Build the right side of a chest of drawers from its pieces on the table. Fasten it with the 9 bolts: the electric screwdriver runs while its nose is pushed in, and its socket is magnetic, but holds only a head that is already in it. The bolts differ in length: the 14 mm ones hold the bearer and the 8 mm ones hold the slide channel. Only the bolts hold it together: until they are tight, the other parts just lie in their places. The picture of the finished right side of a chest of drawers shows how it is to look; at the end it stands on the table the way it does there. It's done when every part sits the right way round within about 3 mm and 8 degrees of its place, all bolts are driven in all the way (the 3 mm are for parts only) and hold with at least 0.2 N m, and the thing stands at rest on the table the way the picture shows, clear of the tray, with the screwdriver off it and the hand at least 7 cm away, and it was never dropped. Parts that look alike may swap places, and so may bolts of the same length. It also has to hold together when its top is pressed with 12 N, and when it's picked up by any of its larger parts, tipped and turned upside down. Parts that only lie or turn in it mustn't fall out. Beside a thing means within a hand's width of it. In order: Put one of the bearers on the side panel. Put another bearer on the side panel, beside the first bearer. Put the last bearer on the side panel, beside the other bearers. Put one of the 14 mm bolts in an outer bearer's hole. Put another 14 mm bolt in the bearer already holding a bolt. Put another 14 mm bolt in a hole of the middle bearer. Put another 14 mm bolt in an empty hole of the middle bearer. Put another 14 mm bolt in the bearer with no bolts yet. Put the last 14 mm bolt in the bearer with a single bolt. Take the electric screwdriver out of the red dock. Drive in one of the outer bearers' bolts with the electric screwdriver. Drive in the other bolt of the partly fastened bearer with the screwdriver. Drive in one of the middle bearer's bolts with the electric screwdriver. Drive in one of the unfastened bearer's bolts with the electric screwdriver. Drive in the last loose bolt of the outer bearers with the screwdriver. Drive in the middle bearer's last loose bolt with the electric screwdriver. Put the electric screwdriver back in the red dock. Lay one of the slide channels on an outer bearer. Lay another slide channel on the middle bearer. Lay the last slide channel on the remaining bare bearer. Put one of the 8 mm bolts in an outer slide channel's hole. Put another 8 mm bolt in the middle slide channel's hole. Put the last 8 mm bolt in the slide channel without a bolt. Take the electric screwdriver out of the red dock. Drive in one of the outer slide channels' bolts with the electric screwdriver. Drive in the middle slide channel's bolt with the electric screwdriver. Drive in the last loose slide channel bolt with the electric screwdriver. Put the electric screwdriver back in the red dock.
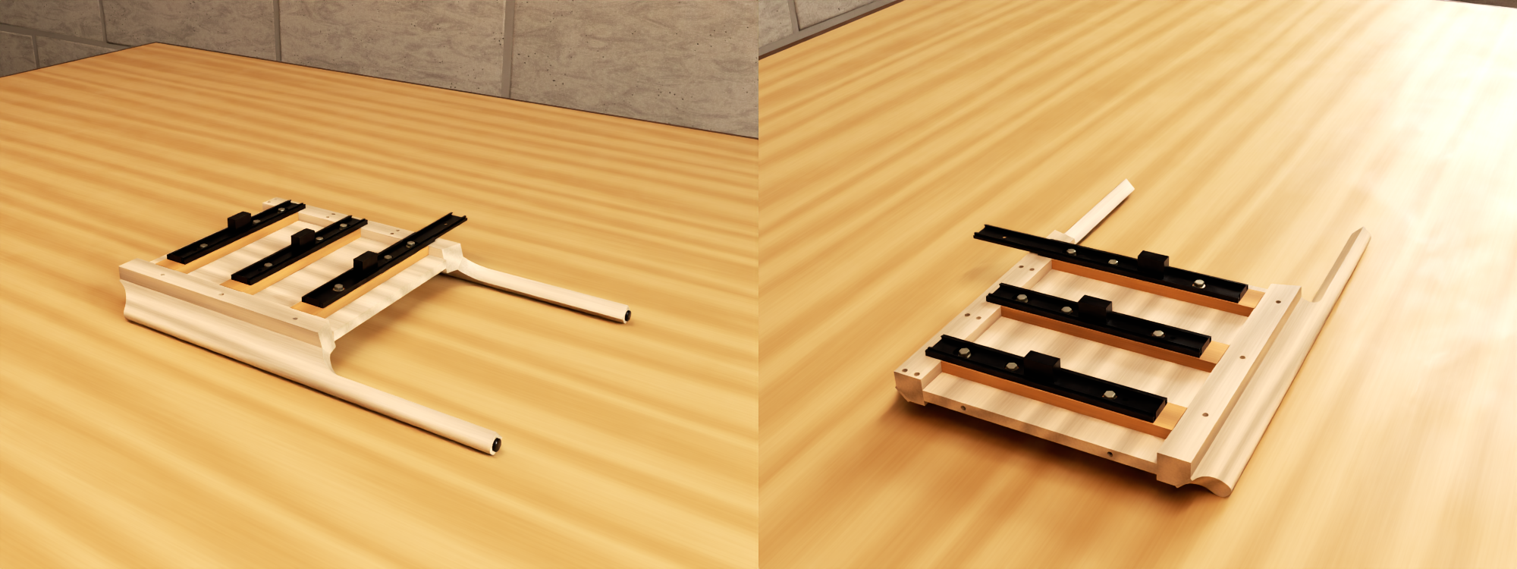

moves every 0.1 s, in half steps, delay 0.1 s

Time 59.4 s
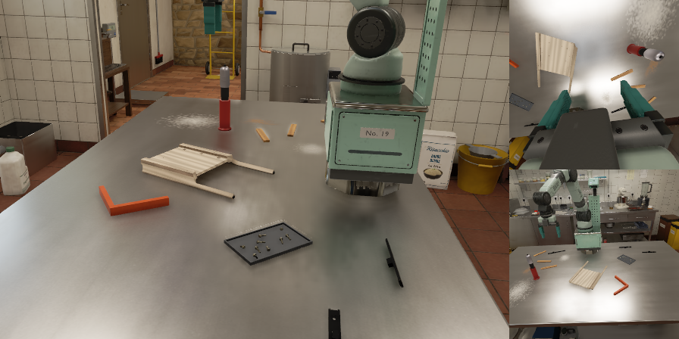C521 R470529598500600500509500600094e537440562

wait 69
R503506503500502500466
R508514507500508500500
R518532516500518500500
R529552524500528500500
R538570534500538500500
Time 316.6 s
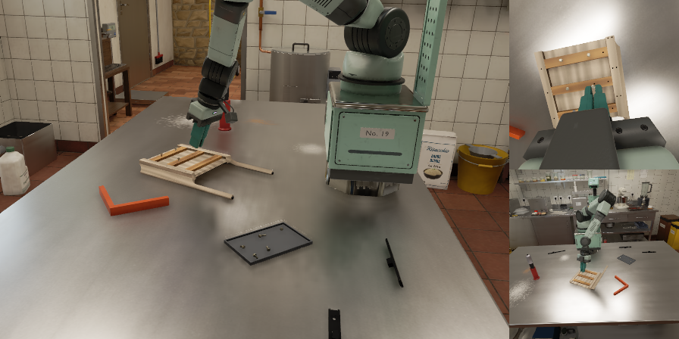C521 R462601554469593519551499586006e504481499

R500512500
R500512500
R500512500
R500512500
R499512502
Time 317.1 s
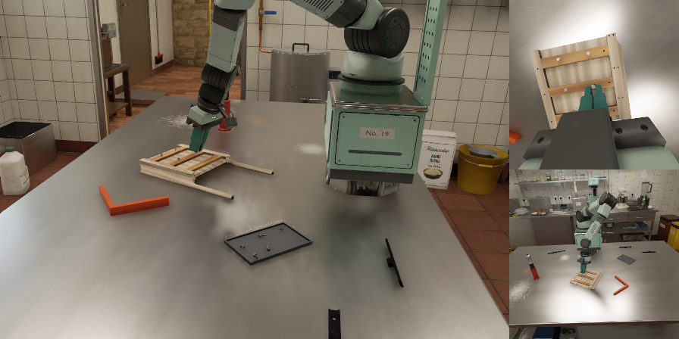C521 R462604553469593519551499586006e503484498

R499510502
R500508500
R500506500
R500506500
R500508500
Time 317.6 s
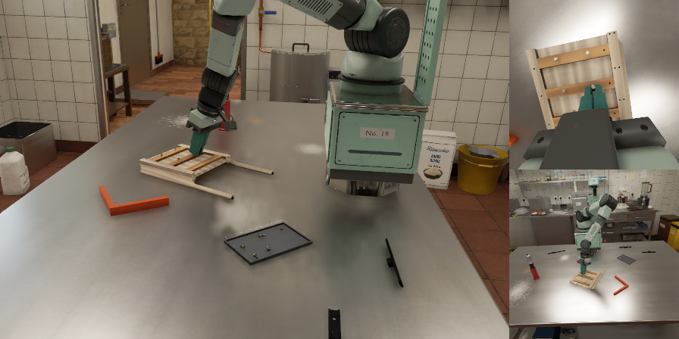C521 R462606554469593519551500586006e502487497

R500508500
R500508500
R500508500
R500508500
R500506500
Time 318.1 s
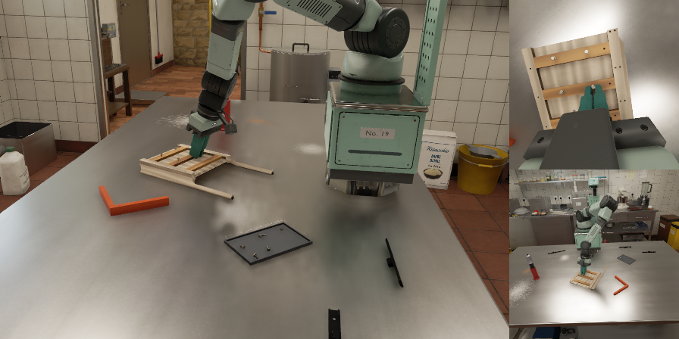C521 R462608554469593519551500586006e502489497

R500500500
hold
hold
hold
hold
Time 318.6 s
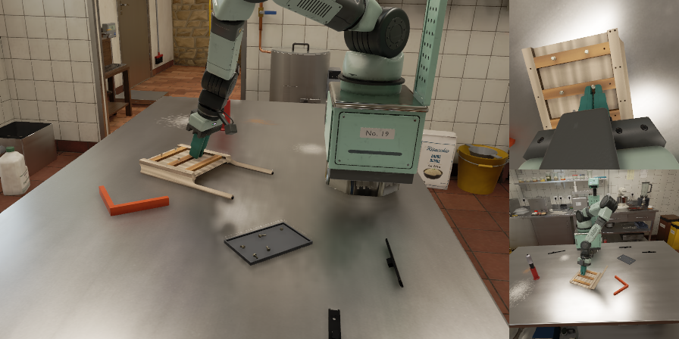C521 R462608554469593519551500586006e502489497

hold
hold
hold
hold
hold
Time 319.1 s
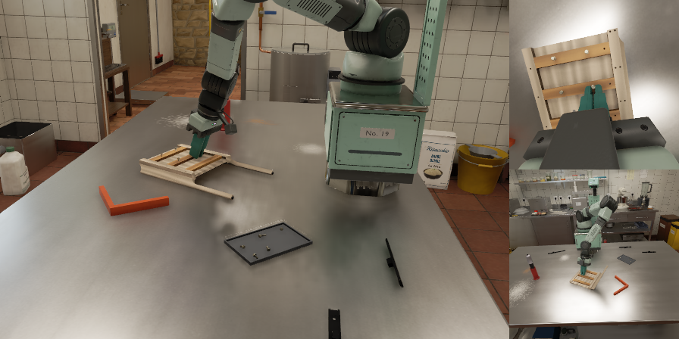C521 R462608554469593519551500586006e502489497

hold
hold
hold
hold
hold
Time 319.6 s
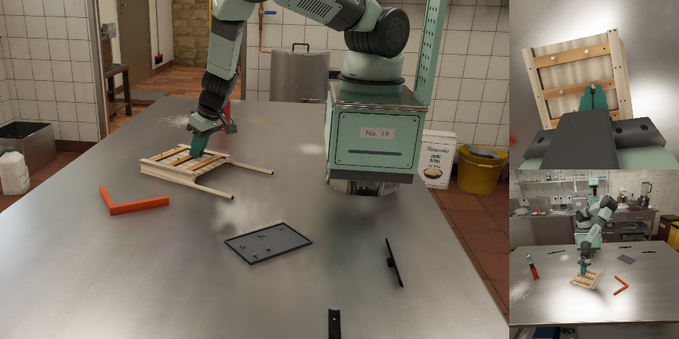C521 R462608554469593519551500586006e502489497

hold
hold
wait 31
R500500500500500500515
R500500500500498500507
hold
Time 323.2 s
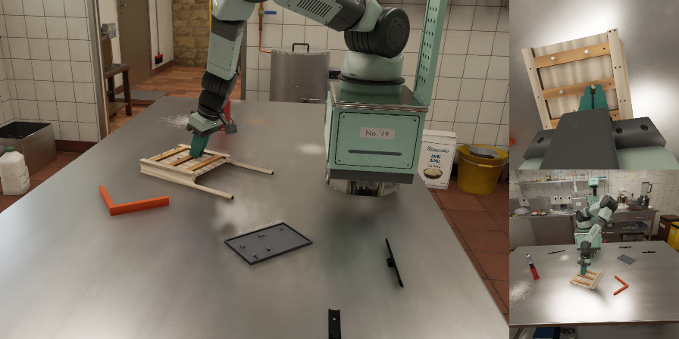C521 R462608554469593519551500586015e502489497

R500500500500500500500
hold
R500494500
R501482498
R504466484498496495500
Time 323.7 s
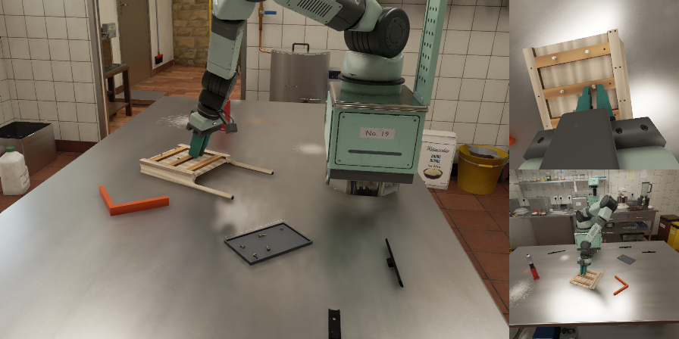C521 R462607554469593519551500586013e502489497

R508452462494490487500
R511450444492484482500
R514460432491480479500e529434529
R517470425491478475500
R526474413490474470500
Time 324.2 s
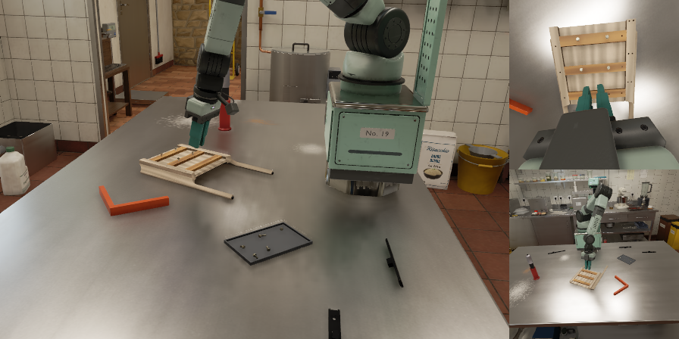C521 R464596541480598510539499592013e507471505

R530474408492472467500e540508432
R534480404494472465500
R536486404495472464523
R535492406495472464500
R537496405497470464500
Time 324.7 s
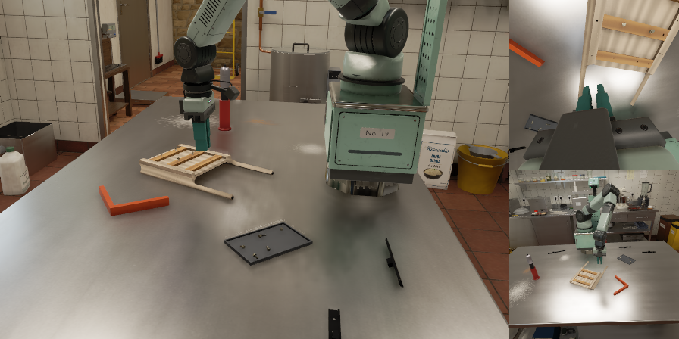C521 R473591517509600502515496599013e517472491

R542500405497470464500e514534458
R543504407499470463500
R545510413501470464500
R546514417503472465500
R551518415503472465500
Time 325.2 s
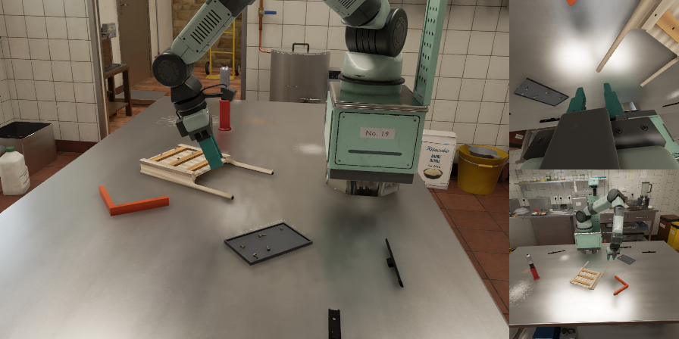C521 R484592493539591509486496599036e520481480

R553522415505472465500e507564462
R555526416507472466500
R555530421509474467500
R554534422509474467500
R553538426510474469500
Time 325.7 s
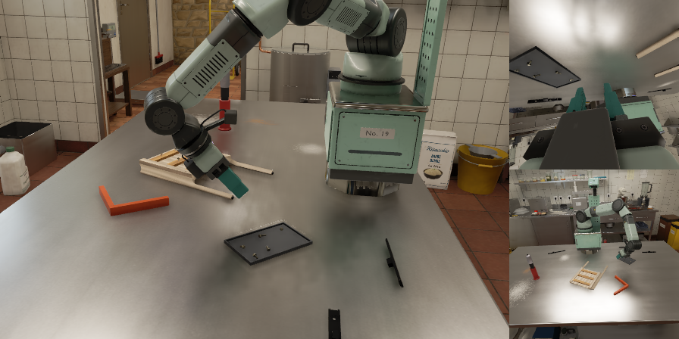C521 R498598471561574528461497592036e521498471

R550544434510476474500
R541544445509482478500
R529534464507488483500
R519524479504492489500
R510510491
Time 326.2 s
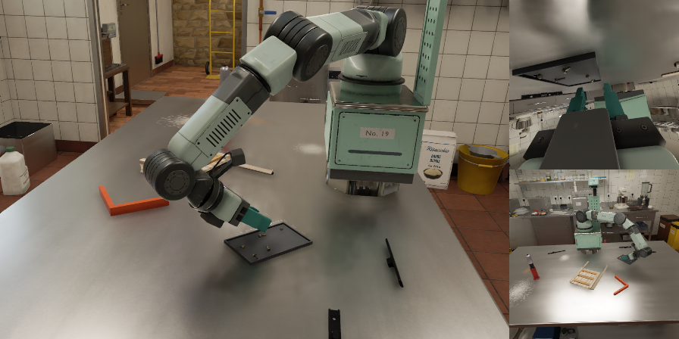C521 R509608457568558545445500583036e522523467

hold
hold
hold
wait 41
R500500500500500500495
R500502500
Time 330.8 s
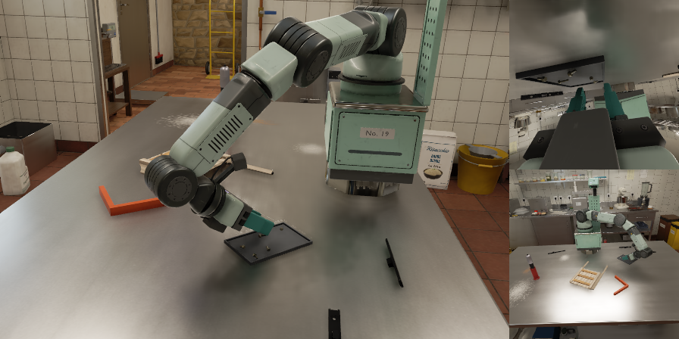C521 R509609456568557546444500583036e522525467

R500504500
R500506500500502500495
R501508498
R501510498500500500495
R500508500
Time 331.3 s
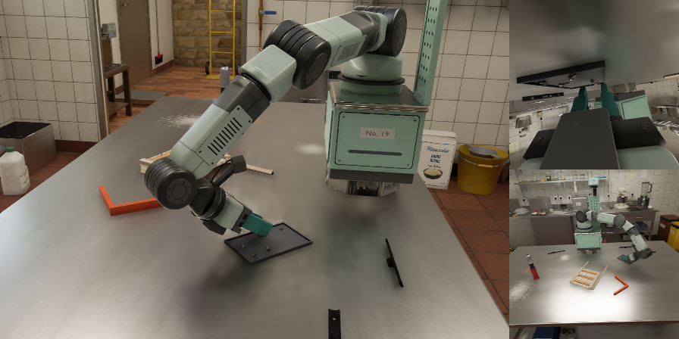C521 R509610456569557545445500584021e522527467

R500508500500500500495
R500510500
R500510500500500500496
R499506502
R499504502
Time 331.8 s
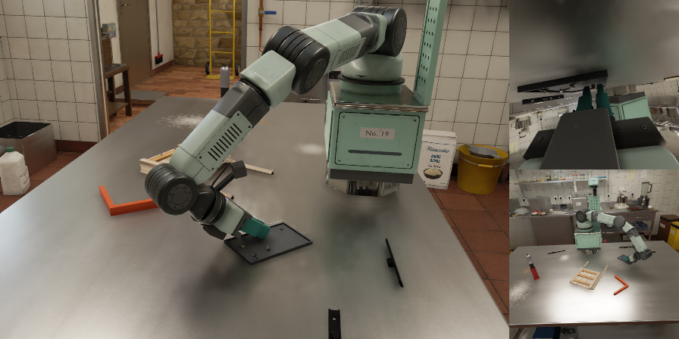C521 R509612456568557545445500583012e522529468

R500506500
R500506500
R500500500
hold
hold
